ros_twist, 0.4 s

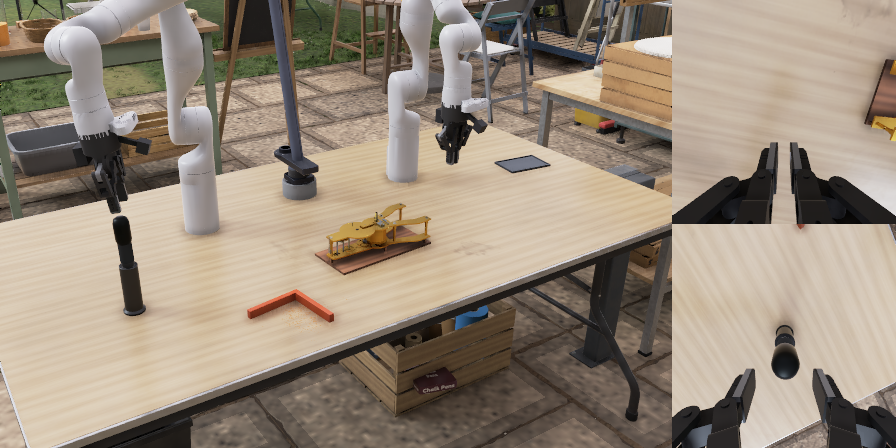R 361 -614 269, 7 12 -99, 86 -50 0, 53. L 338 286 171, 0 0 -100, 20 -98 0, 11. Camera 1775 -952 876, -77 47 -44, 52 85 -1

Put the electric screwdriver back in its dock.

finished: true
